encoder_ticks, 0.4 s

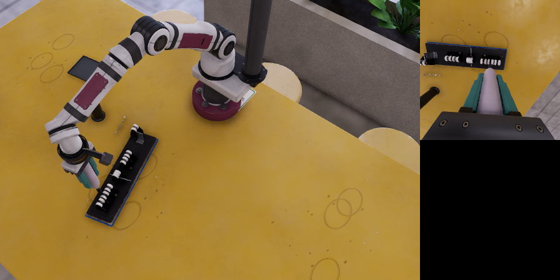R joints 4 46 67 -23 80 46, 505 -38 916, -1 0 -100, 96 29 -1, 29. Camera 673 495 1875, -41 -32 -85, -62 79 0
2095,2569,2806,1785,2956,2576,29

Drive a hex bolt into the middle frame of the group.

2096,2572,2810,1789,2948,2578,0
